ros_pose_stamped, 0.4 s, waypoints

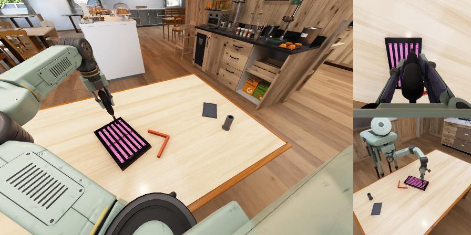R 809 75 181, 0 0 -100, 36 -93 0, 31. Base. Head -26 45. Camera 229 -36 551, 63 -31 -71, -44 -90 0
pose: {position: {x: 0.8088, y: 0.0751, z: 0.1809}, orientation: {x: 0.983, y: 0.184, z: -0.001, w: 0.000}}
gripper: {position: 0.0305}
base: {forward: 0.0000, left: 0.0000, turn_left: 0.000}
head: {pan: -0.456, tilt: 0.787}

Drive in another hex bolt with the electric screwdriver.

pose: {position: {x: 0.8077, y: 0.0765, z: 0.1797}, orientation: {x: 0.983, y: 0.185, z: -0.001, w: 0.000}}
gripper: {position: 0.0005}
